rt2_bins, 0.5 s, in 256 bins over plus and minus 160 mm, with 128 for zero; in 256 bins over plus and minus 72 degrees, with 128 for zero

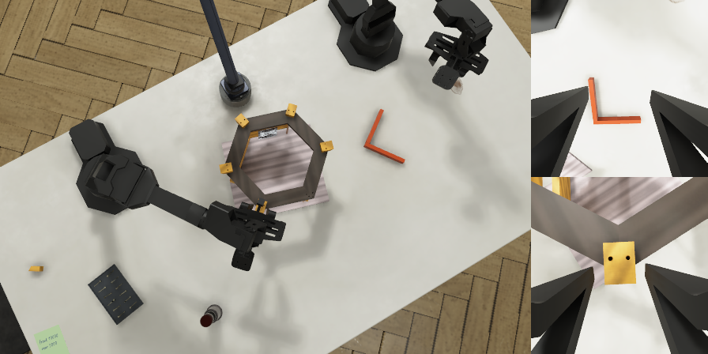R 392 -134 224, -29 31 -91, 73 69 0, 36. L 309 469 268, -1 -1 -100, 87 50 -1, 44. Camera 515 -192 1414, -16 10 -98, 50 87 0

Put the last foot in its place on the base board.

0 130 124 138 128 128 128 114 128 128 128 128 128 128 85
